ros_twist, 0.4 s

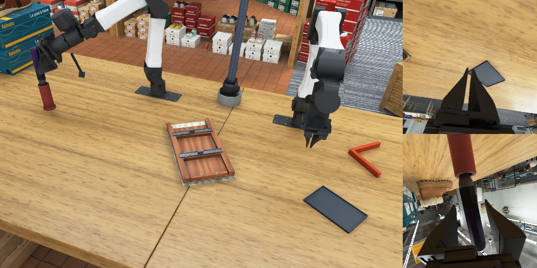R 323 -643 163, 55 -72 -42, 79 61 -1, 58. L 340 339 115, 23 2 -97, -8 100 0, 8. Camera 1211 289 725, -77 -26 -59, -34 94 3

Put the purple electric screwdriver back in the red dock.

right_twist: {linear: {x: -0.044, y: 0.119, z: 0.006}, angular: {x: 0.12, y: 0.09, z: 0.10}}
right_gripper: {position: 0.058}
left_twist: {linear: {x: 0.000, y: 0.000, z: 0.000}, angular: {x: 0.00, y: 0.00, z: 0.00}}
left_gripper: {position: 0.008}
